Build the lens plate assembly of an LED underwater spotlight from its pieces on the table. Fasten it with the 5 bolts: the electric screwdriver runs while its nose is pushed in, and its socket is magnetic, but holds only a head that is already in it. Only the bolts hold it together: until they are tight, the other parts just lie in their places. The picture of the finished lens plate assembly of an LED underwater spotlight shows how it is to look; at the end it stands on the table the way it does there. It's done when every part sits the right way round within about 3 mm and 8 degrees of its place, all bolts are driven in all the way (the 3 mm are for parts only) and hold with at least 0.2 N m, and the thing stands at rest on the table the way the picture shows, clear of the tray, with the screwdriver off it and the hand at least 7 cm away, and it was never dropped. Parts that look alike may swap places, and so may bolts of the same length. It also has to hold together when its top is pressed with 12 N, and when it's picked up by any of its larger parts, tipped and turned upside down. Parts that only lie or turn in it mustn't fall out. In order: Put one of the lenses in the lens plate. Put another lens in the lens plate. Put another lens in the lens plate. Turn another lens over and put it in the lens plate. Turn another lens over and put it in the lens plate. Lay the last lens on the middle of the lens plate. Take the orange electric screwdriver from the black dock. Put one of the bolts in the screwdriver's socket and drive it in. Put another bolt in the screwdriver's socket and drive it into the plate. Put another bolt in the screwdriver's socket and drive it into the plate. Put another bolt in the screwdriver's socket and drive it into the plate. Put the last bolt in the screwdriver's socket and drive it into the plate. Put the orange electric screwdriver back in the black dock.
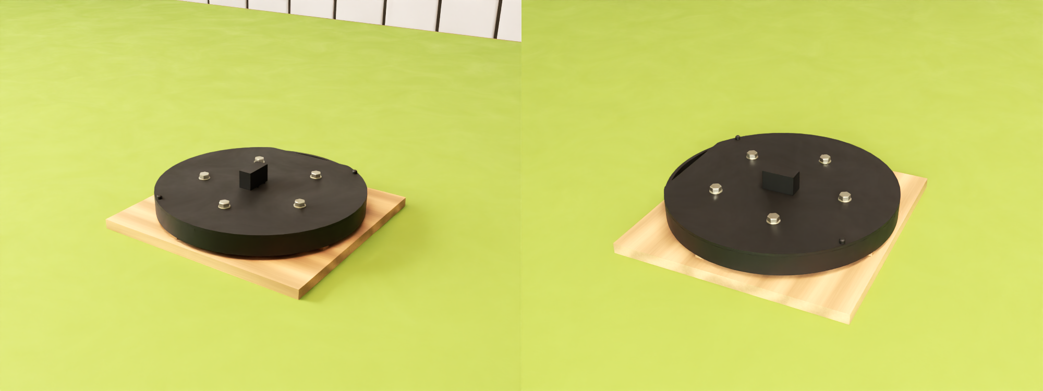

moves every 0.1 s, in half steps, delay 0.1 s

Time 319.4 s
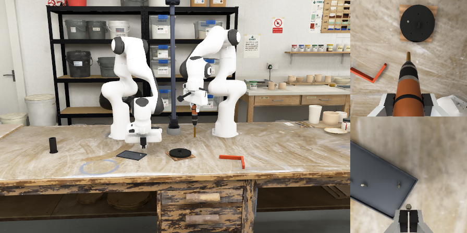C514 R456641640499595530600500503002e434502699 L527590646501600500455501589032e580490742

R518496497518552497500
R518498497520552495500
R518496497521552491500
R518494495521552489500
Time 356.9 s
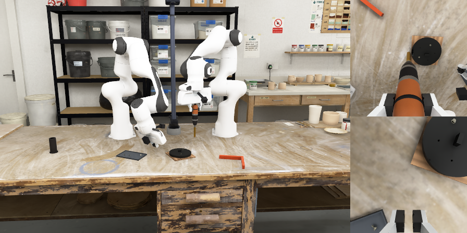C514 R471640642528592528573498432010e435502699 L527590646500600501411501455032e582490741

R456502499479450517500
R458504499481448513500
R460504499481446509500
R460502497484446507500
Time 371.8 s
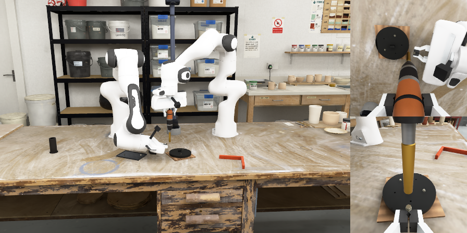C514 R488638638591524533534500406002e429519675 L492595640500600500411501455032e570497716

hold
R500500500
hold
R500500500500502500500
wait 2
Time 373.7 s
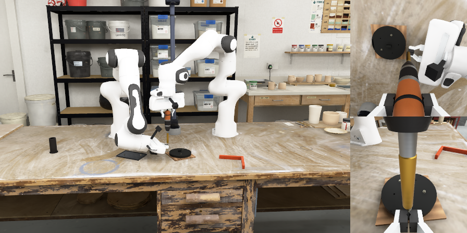C514 R489639639591524532533500406002e430519676 L489596639500600500411501455032e569498714

hold
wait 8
L500500502
hold
L500500500
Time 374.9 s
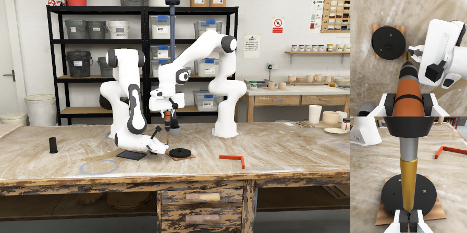C514 R489639639592524532533500406002e430519676 L489597639500600500411501455032e569498714

L500500500
L500502500
hold
L500500498
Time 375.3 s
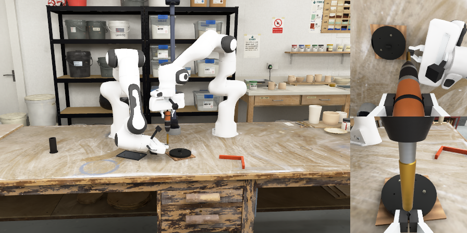C514 R489639639591524532533500406002e430519676 L489597639500600500411500455032e569498714

R500498500
L500502500
hold
hold
L500500500
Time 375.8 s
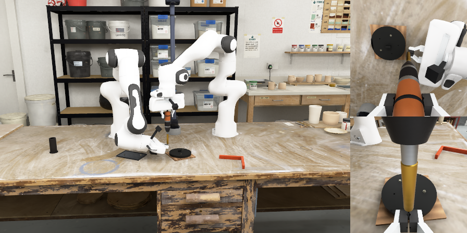C514 R489639639591525532533500406002e430519676 L489597639500600500411501455032e569498714

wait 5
L500500500500506500500
L502500502500518500500
L502500502500536500500
L500500502500556500500
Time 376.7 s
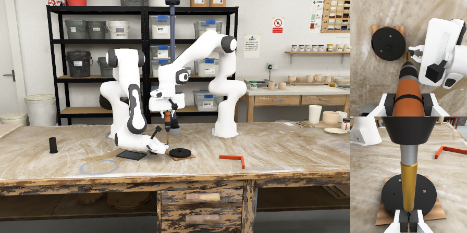C514 R489639639591524532533500406002e430519676 L489597639500600500408500460032e569498714

L498500502502570500500
L500500500502576500500
L500502500502576500500
L500502500500576500500
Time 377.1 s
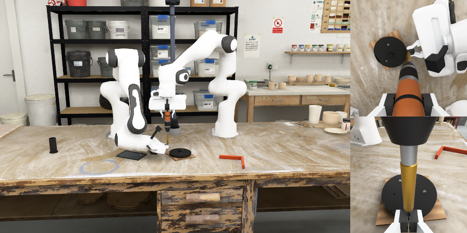C514 R489639639591524532533500406001e430519676 L489597639501600500400501507032e570498713

L502500502500576500500
L502500500500576500500
L502500500500574500500
L500498502502568498500
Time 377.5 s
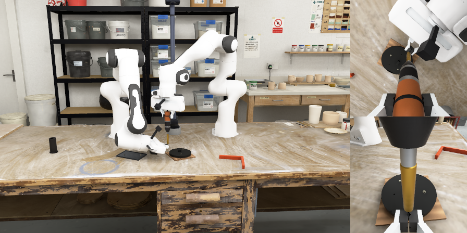C514 R489639639592524532533500406002e430519676 L489598639500600499419501559032e570498713

L502500502500558498500
L502500502500540498500
L502500500502522500500
L502500500502510498500
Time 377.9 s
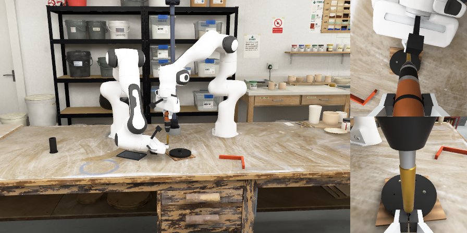C514 R489639639592524532533500406002e430519676 L489598639500600499451501587032e571498713

hold
hold
hold
hold
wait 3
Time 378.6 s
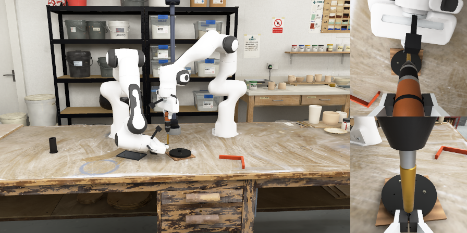C514 R489639639591524532533500406002e430519676 L489598639500600499455501589032e571498712

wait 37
R498500498500500500514
hold
hold
R500500500
hold
hold
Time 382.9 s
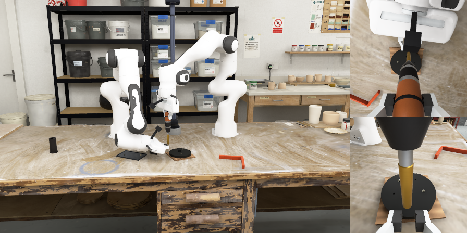C514 R489639639591525532533500406016e430519676 L489598639501600500455501589032e571498712

hold
hold
hold
hold
hold
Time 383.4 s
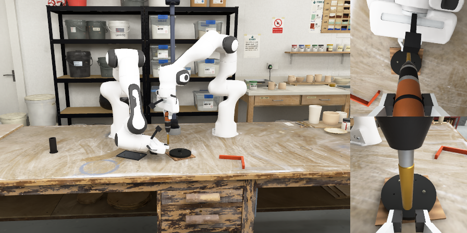C514 R489639639591524532533500406016e430519676 L489598639501600500455501589032e571498712

hold
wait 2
L508496503
L516496507
L527498510
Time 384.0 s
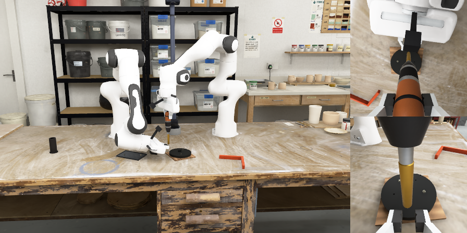C514 R489639639591524532533500406016e430519676 L490598640501600500455501589032e571498713

L535506512
L537518510
L530532508
L516538503
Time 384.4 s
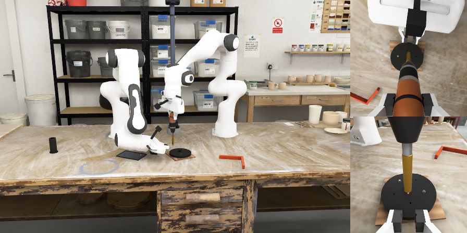C514 R489639639591524532533500406016e430519676 L497600642501600500455501589032e573496717

L506534498
L500524498
L500514500
L500508500
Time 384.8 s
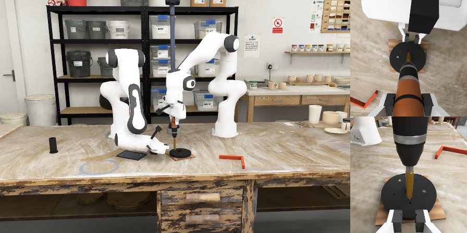C514 R489639639591524532533500406016e430519676 L498607642501600500455501589032e573497714

L500504500
L500504500
hold
L502502500
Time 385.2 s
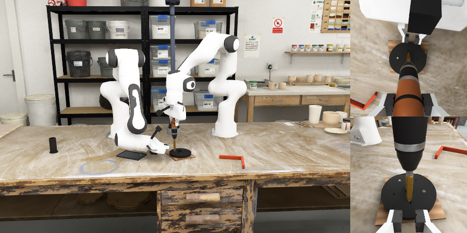C514 R489639639591524532533500406016e430519676 L498608642501600500455501589032e572497713

hold
hold
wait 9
L498500498
L496504496
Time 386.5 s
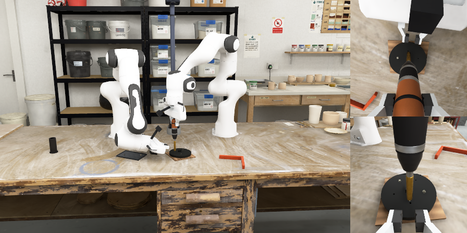C514 R489639639591524532533500406016e430519676 L499609642501600500455501589032e572497713

hold
L498502498
L498500500
L500502500
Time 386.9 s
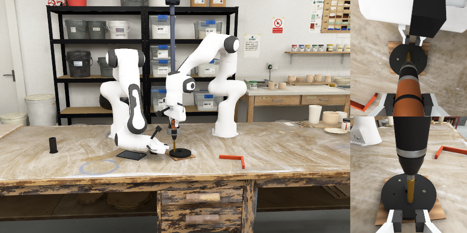C514 R489639639591524532533500406016e430519676 L498610641501600500455501589032e572498712

hold
hold
hold
L500500500
hold
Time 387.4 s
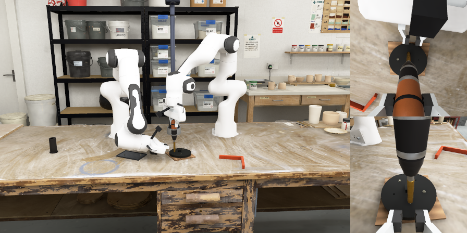C514 R489639639591524532533500406016e430519676 L498610641501600500455501589032e572498712

L502502500
L502502500
L500504500
hold
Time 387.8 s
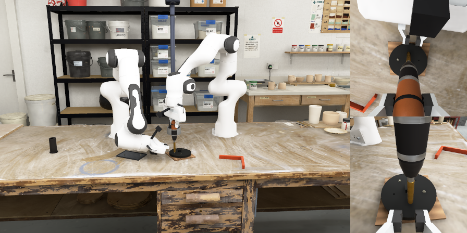C514 R489639639591524532533500406016e430519676 L498611641501600500455501589032e572498711

hold
hold
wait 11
R502500504500500502494 L500500500
R503502512498500506500 L500504500
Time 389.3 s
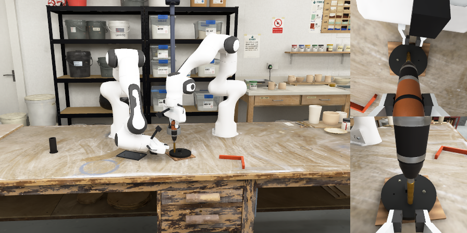C514 R489639639591525532533500406016e430519676 L498611641501600500455501589032e572498711

R509506521495500512500 L500506500
R512510531493500518500 L502508500
R514512535493500520500 L502508500
R516512537493500522500 L502508502
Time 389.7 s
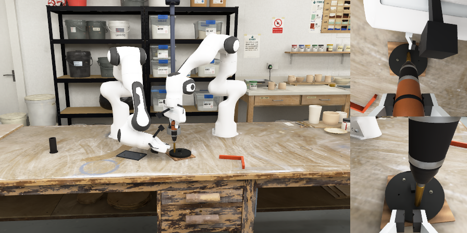C514 R491640644589534531533500406010e431516679 L498611641501600500455501589032e572499711

R514512531493500520500 L500510502
R514510525493500514500
R513514517497500510500 L500510500
R513514511 L500510500
